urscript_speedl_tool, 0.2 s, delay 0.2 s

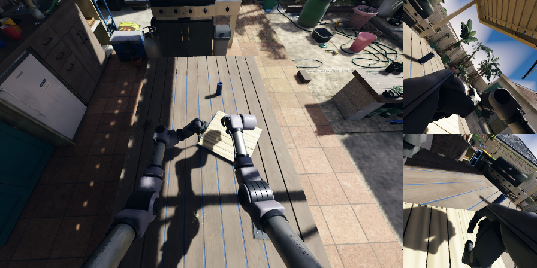R 150 738 464, -1 100 -1, -38 0 93, 5, tips 16 32 108, 22 61 109, 5 43 74, -11 40 66, -27 38 59. L 42 599 376, 94 -11 -31, -30 7 -95, 0, tips 35 -62 103, 21 -36 70, 5 -35 69, -11 -31 64, -26 -32 58. Base. Head 0 60. Camera 1563, 0 87 50, 100 0 0

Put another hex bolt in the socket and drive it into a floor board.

speedl(in_tool([0.001, -0.002, 0.011, 0.00, 0.00, 0.00]), a=5) # right
rq_move(241) # right
set_thumb([0.000, 0.000, 0.000]) # right
set_index([0.000, 0.000, 0.000]) # right
set_middle([0.000, 0.000, 0.000]) # right
set_ring([0.000, 0.000, 0.000]) # right
set_little([0.000, 0.000, 0.000]) # right
speedl(in_tool([-0.011, 0.002, -0.001, 0.00, 0.00, 0.00]), a=5) # left
rq_move(255) # left
set_thumb([0.000, 0.000, 0.000]) # left
set_index([0.000, 0.000, 0.000]) # left
set_middle([0.000, 0.000, 0.000]) # left
set_ring([0.000, 0.000, 0.000]) # left
set_little([0.000, 0.000, 0.000]) # left
set_base([0.000, 0.000, 0.00])
set_head([0.00, 0.00])
